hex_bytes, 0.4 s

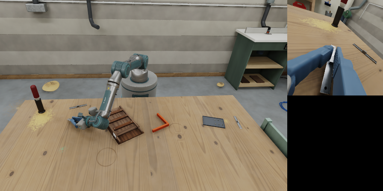R -437 857 946, -84 31 45, 44 -10 89, 7. Base. Camera 1654, 2 56 82, 100 -3 0

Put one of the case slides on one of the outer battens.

8C284A74486980B7D6E99800800800
